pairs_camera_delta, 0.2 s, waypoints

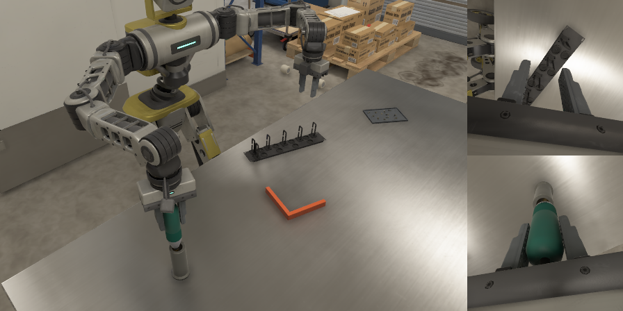R -137 145 846, 0 78 62, -91 25 -32, 36. L 258 -226 1335, 0 79 62, 70 44 -57, 39. Base. Camera 1590, 0 -78 -62

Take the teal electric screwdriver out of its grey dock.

R: position x=+1 y=-35 z=-25 rotation rx=+0.0 ry=+0.1 rz=-0.3 grip=-10 | L: position x=+0 y=+0 z=+0 | base forward=+0 left=+0 turn_left=+0.0
